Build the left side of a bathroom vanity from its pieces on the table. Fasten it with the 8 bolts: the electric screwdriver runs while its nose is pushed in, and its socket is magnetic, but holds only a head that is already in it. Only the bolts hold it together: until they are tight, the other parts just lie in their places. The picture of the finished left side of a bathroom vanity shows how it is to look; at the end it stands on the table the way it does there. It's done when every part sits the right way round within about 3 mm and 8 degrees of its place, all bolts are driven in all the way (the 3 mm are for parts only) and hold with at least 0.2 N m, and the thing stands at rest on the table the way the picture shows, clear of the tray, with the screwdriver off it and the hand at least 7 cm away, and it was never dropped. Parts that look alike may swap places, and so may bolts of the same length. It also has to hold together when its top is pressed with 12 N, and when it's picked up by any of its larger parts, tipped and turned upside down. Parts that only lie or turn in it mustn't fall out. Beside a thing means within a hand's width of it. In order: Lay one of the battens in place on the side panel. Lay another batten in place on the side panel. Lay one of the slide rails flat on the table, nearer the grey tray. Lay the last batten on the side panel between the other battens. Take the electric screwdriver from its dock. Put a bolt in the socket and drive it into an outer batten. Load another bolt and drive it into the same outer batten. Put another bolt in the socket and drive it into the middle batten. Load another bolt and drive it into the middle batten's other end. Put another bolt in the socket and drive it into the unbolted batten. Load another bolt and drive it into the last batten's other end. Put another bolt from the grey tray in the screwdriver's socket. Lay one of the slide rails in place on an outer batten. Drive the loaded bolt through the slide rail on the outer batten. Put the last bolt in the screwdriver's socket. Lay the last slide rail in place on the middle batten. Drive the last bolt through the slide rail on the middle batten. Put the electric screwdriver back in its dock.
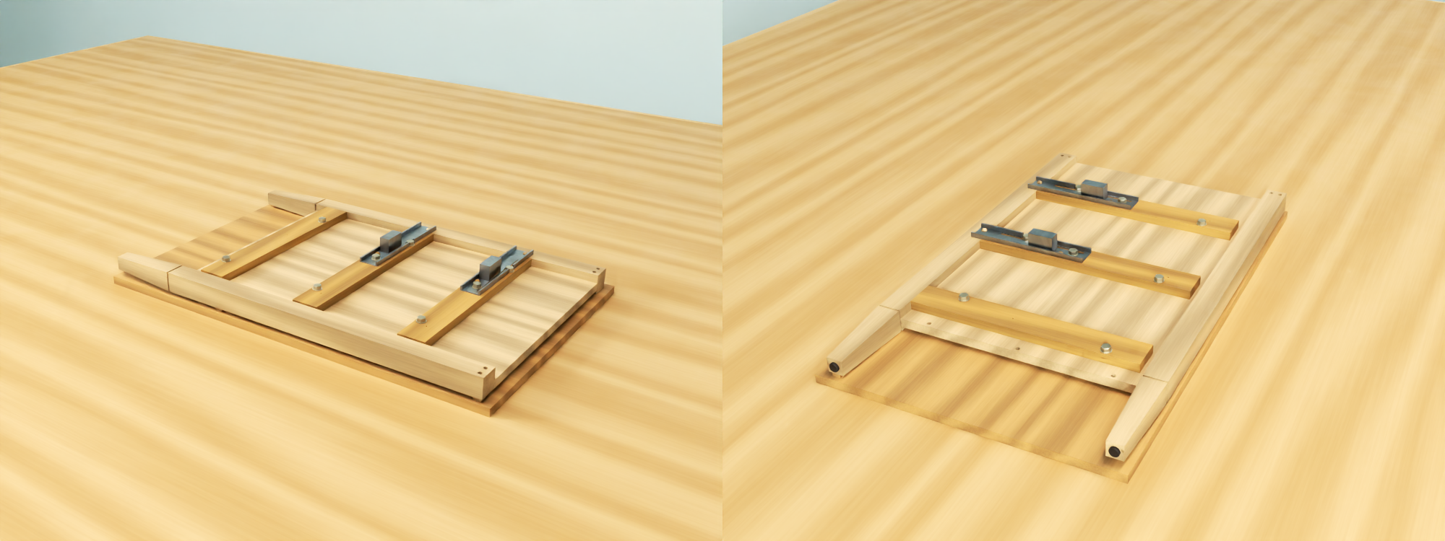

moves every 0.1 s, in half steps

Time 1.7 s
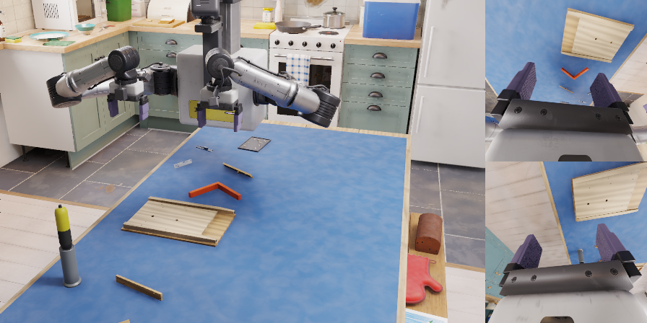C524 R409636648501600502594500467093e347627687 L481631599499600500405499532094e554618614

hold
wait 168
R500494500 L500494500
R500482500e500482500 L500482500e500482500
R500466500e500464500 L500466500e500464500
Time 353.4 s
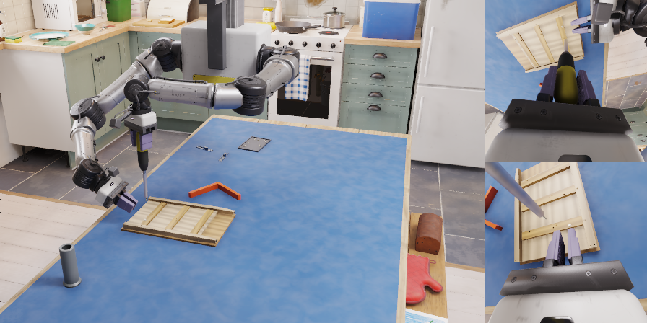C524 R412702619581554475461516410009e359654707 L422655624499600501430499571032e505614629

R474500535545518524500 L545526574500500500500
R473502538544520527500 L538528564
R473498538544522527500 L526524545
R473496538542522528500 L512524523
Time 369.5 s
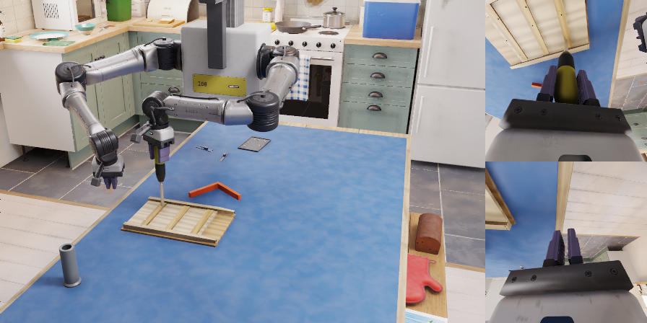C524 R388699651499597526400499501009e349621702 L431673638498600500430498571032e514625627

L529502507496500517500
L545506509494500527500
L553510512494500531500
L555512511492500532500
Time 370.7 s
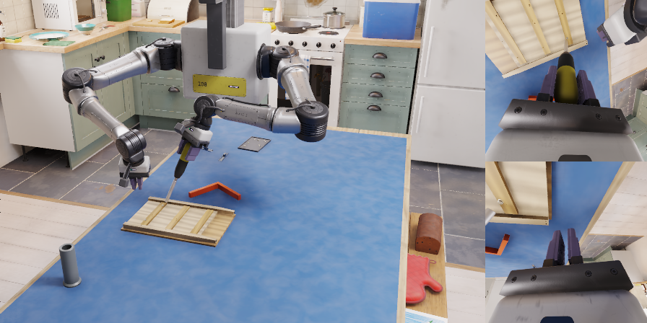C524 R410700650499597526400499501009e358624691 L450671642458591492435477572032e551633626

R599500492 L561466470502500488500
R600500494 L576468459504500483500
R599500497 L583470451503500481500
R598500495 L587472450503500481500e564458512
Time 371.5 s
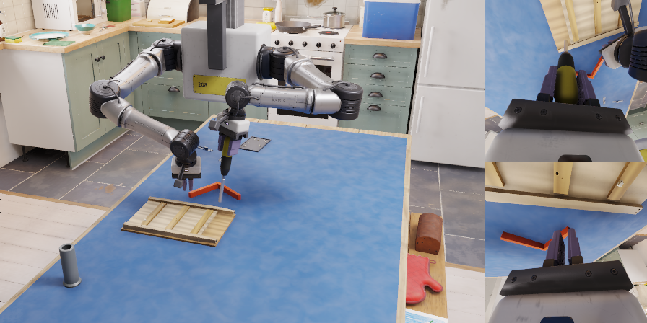C524 R456699647499597526400499501009e385629672 L488659622485599497430491571032e576618631

R566500496 L583482451503500481500
R544500496499500498500 L572484456503500481500e533476516
R527500497 L560486463503500486500
R513502499 L541492474502500490500
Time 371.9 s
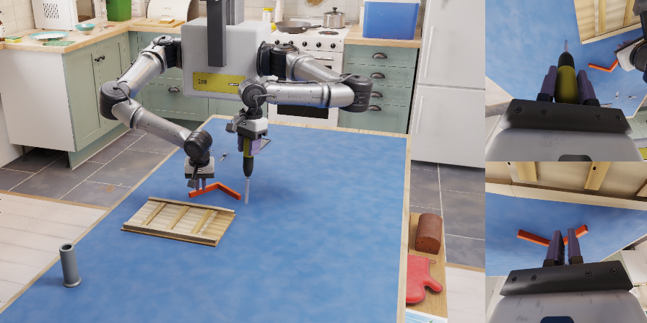C524 R464699646500597526400499501009e394630668 L503656613496600500430498571032e584614635

L528498484501498493500
L512494493
L503496497
hold
hold
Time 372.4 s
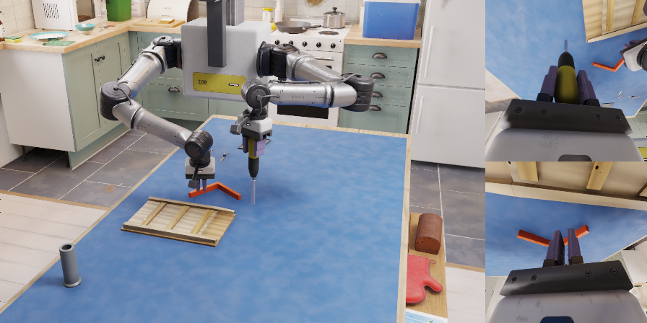C524 R465700647500597526400500501009e394630668 L506656612498600500430499571032e585613635

hold
hold
B498500500
B492500500
B484500500
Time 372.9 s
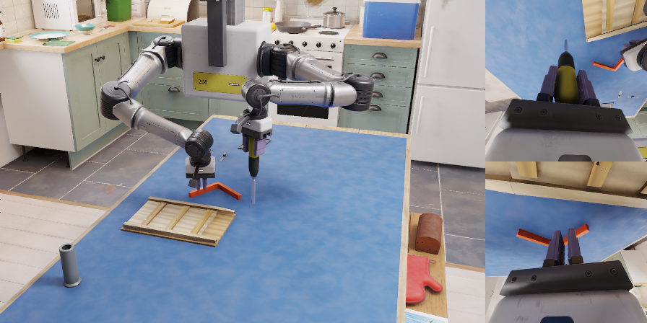C524 R465699648500597526400499501009e395630669 L506656613498600500430499571032e586613637

R502500504 B476500500
B470500500
B463499500
B457499500
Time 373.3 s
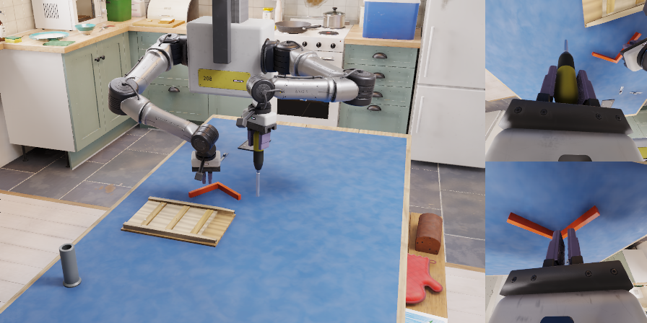C524 R469699660500597526400500501009e398630681 L510656625498600500430499571032e590613649

B451500500
B446500500
B442500500
B438499500
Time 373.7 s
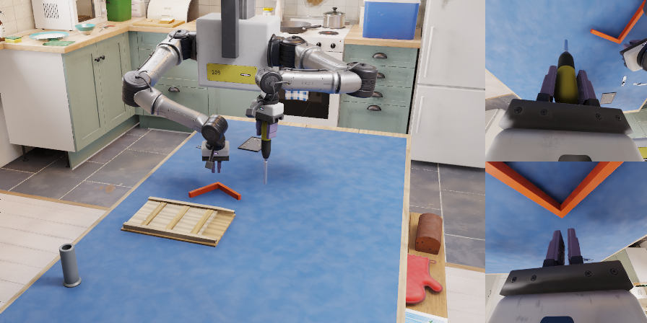C524 R477699685500597526400500501009e406630703 L518656650498600500430499571032e597613671

B434499500
B431500500
B430500500
B429499500
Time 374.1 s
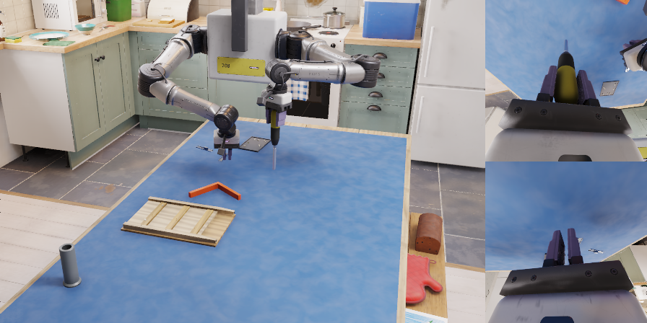C524 R486699711500597526400500501009e415630732 L526656676499600500430499571032e606613699

B429499500
B430500500
B431500500
B433499500
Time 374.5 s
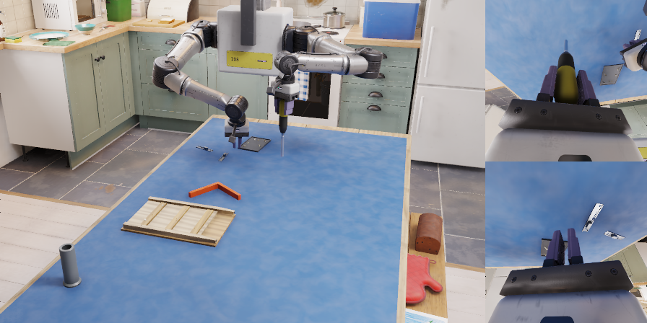C524 R496699744500597526400500501009e424630761 L537656708498600500430499571032e616613729

B435499500
B439500500
B443500500
B449499500
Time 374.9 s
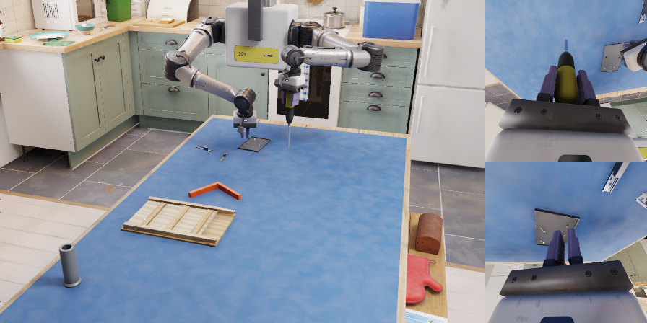C524 R504700769500597526400500501009e433630787 L545656734499600500430499571032e624613755

B454499500
B460500500
B466500500
B473500500
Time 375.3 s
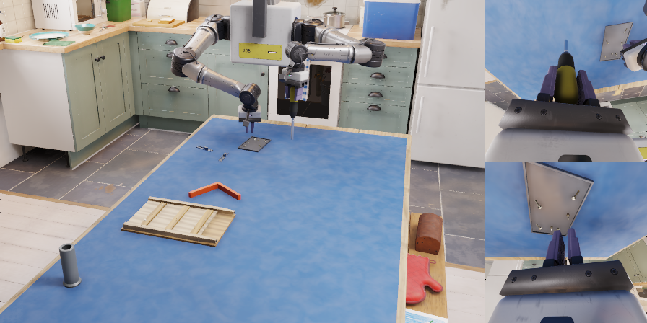C524 R509700785500597526400500501009e438630805 L550656750499600500430499571032e629613772

B480500500
B488500500
B495500500
hold
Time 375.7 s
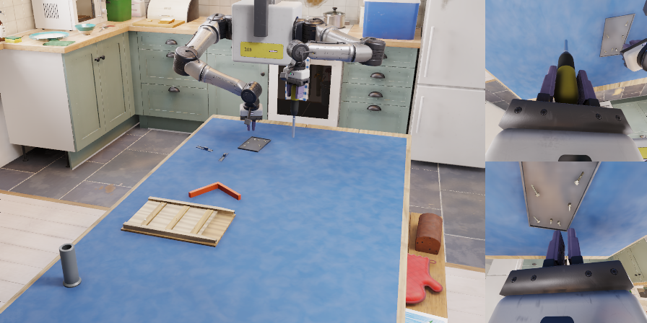C524 R511700789500597526400500501009e440630810 L551656754498600500430499571032e631613778

hold
hold
hold
hold
hold
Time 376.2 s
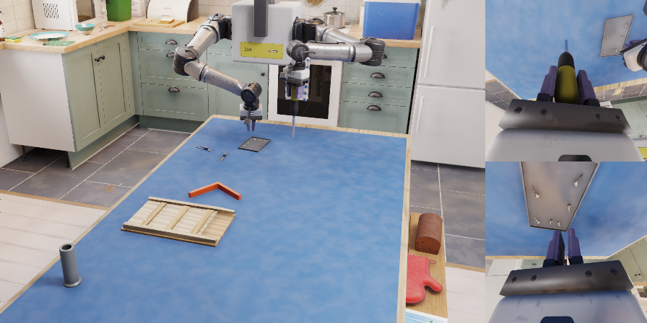C524 R510699789500597526400500501009e440630810 L551656754498600500430499571032e631613777

hold
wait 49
R504508509
R509520520500498500500
R514536538500494500500
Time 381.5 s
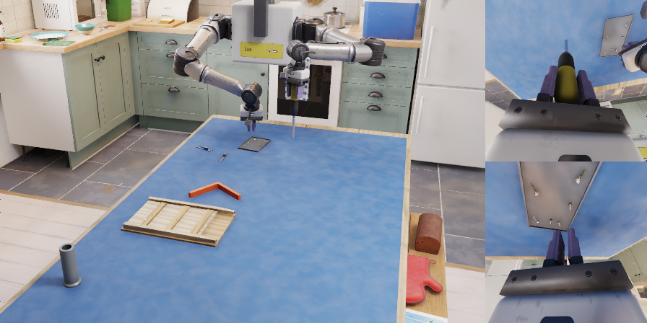C524 R511702791500597526400499501009e440631810 L551656754498600500430499571032e631613777

R519546550500492500500
R519548549500494500500
R512544534500496500500
R505534517
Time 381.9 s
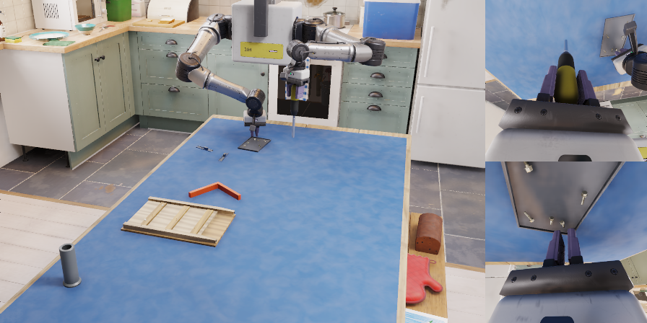C524 R515712800498597526400499496009e443638812 L551656754498600500430499571032e631613777

R502526506
R500514500
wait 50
R500502500500500500491
hold
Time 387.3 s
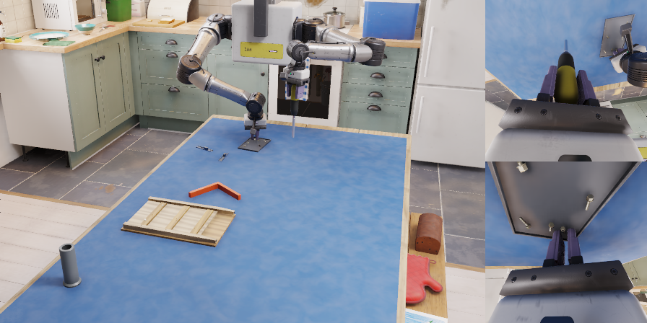C524 R515715801498597526400499496009e444640812 L551656754498600500430499571032e631613777

hold
hold
hold
R500494500
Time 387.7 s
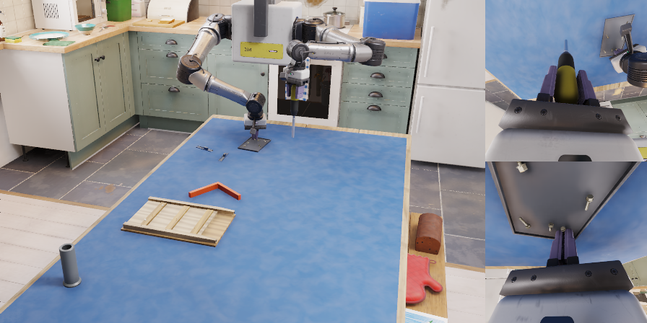C524 R515715801498597525400499496001e444640812 L551656754498600500430499571032e631613777

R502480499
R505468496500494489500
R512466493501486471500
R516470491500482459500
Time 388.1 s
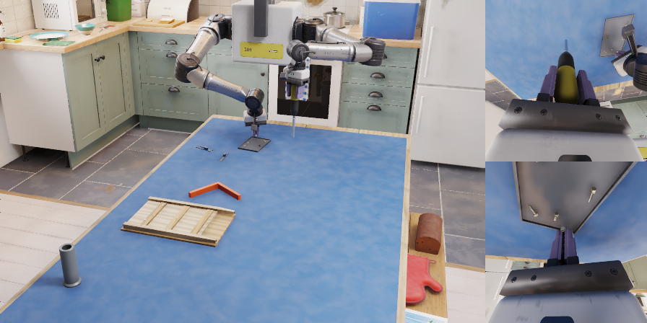C524 R517709801506596526401509491001e440638813 L551656754498600500430499571032e631613777

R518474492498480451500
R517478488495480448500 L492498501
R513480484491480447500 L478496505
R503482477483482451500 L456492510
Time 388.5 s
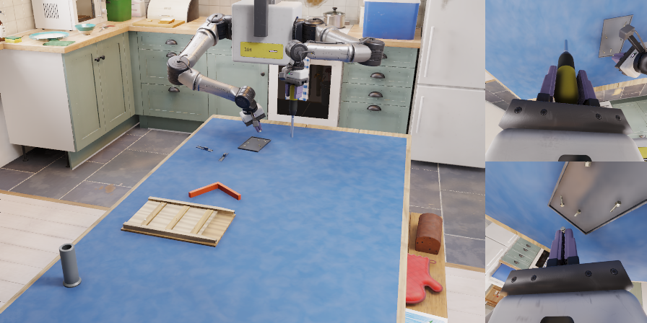C524 R520705799534590526411540477002e431643819 L550656754498600500430499571032e630614777

R494486472477484451500 L435488515
R484488468471486454500 L416486518
R474490465467488458500 L407486521
R464492461461492460500 L405486521
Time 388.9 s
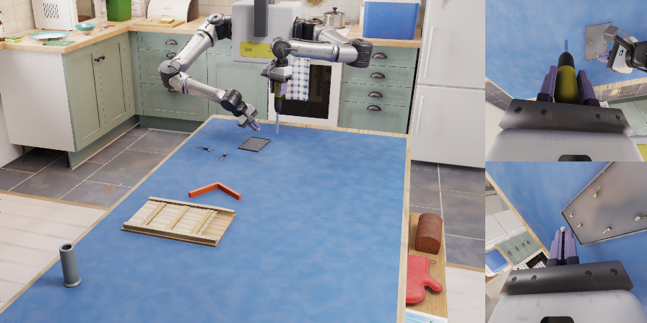C524 R518701792562577516434562457001e421650830 L535654757499600500430499571032e615613770

R452492460456496464500 L403486522e408490474
R440492461452498470500 L403486522
R432490457449500476500 L405486521
R422494460447504483500 L405486521
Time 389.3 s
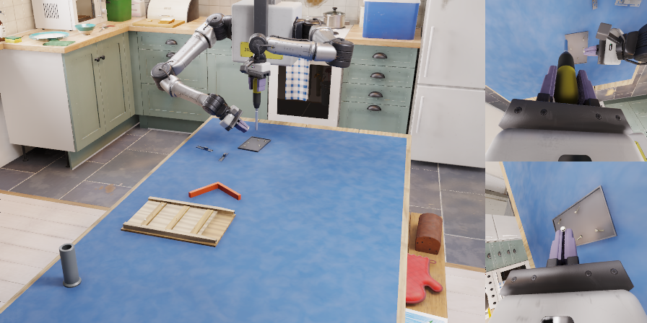C524 R504699783580559491452555432001e411657844 L511651763499600500430499571032e594612765

R411498466446506491500 L403488522
R405504471445506498500 L403486522e404486500
R402508475447508503500e471512569 L405486521
R410510478452510505500 L404484519
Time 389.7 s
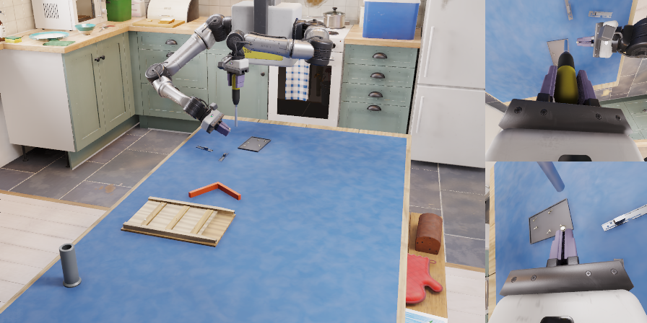C524 R486699777581550469450529418001e403660859 L493649767499600500430499571032e573609765

R420510480459510507500 L403484522
R440510487470506506500 L414494522
R459504491480504504500 L428496516
R478502494488502503500 L451506508
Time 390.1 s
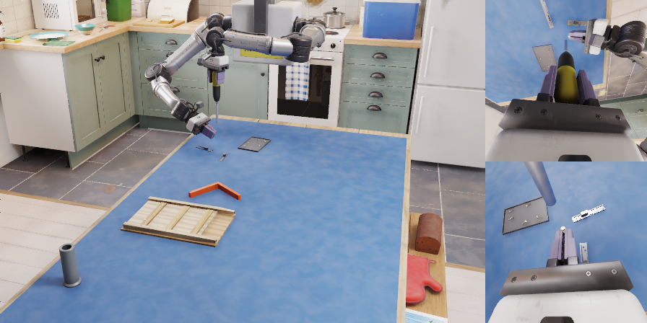C524 R470701774576542451445503417001e402663868 L471647772499600500430499571032e554607770

L477516503
L496516502
R502500499
hold
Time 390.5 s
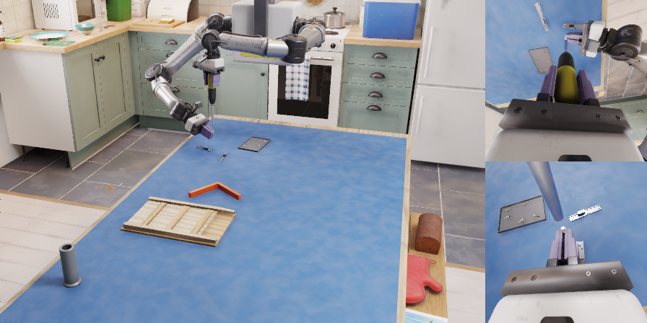C524 R469701774576541450444501417001e402663869 L468649773499600500430499571032e552609771

hold
hold
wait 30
L499500498
L500510500
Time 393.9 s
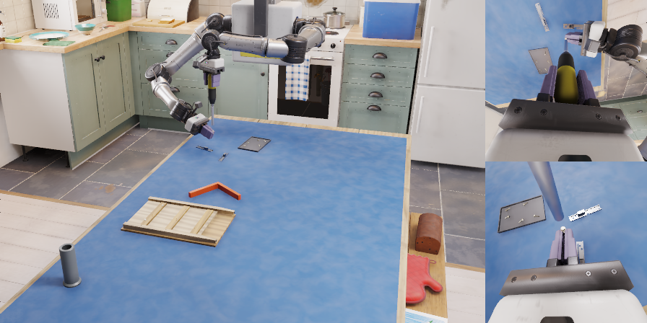C524 R469701774576541450444501417001e402663869 L468649773498600500430499571032e552609770

L502518499
L502518499
L500514500
L498512501
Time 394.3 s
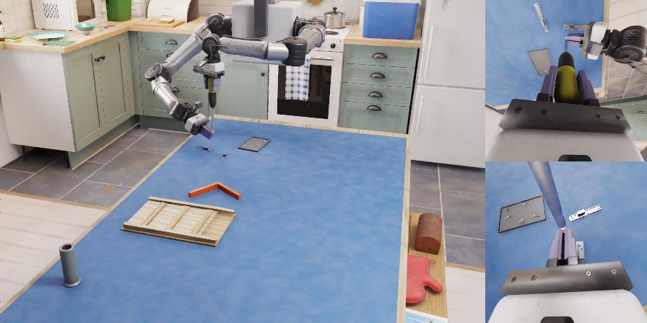C524 R469701774576541450444501417001e402663869 L468654773498600500430499571032e552611770

R500498500 L500510500
L500506500
L499504498
L499502498
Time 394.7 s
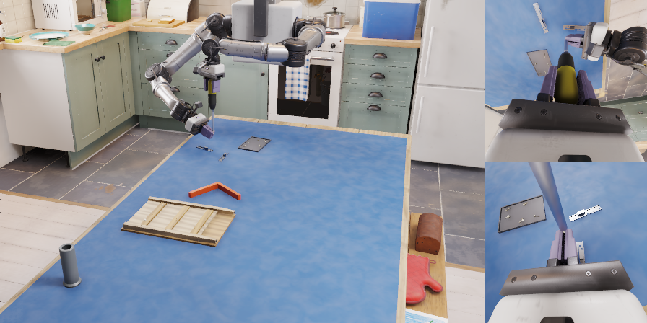C524 R469701774576541450444501417001e402663869 L468655773499600500430499571032e552612771

L501502497
R500498500499500498500
L502502499
L502502504
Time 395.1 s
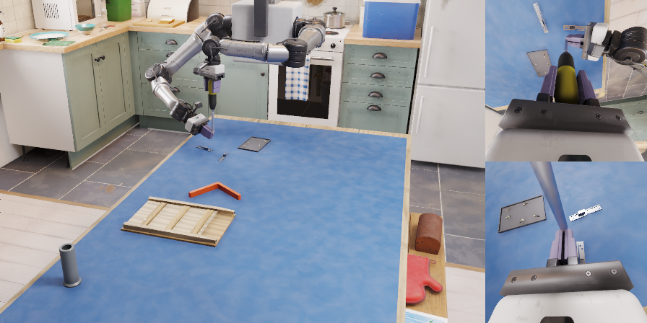C524 R469701774576541450444502417001e402663869 L469656773498600500430498571032e552613770

hold
L499500503
L496500500
hold
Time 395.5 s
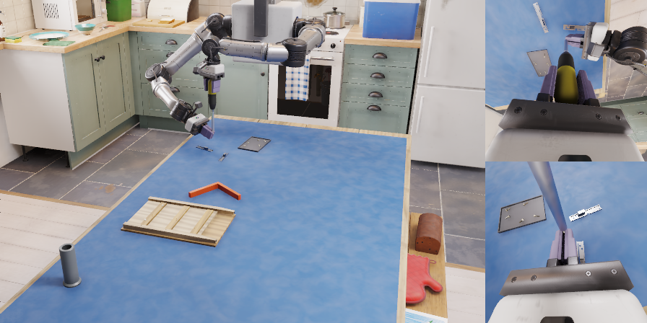C524 R469701774576541450444501417001e402663869 L468655773499600500430499571032e552613771

L498502496
L500502496
L499502494
L500500496
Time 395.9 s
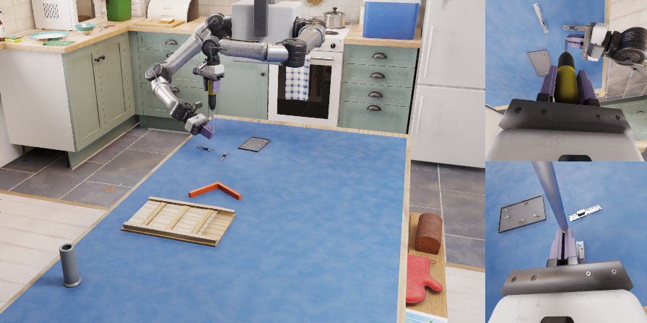C524 R469701774576541450444501417001e402663869 L468656772499600501430499571032e552613771

hold
hold
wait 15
L501500502
L502500504
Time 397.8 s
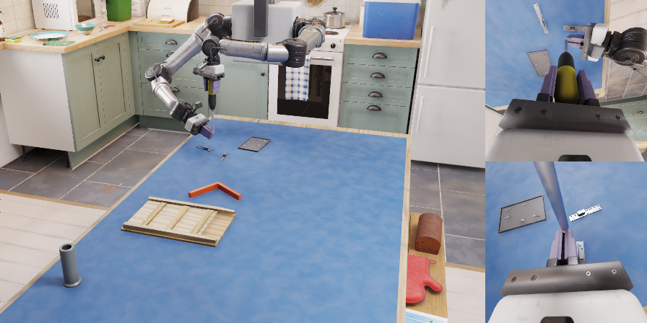C524 R469701774576541450444501417001e402663869 L468655772498600500430499571032e552613770

L500500504
L500500504
hold
L501500502
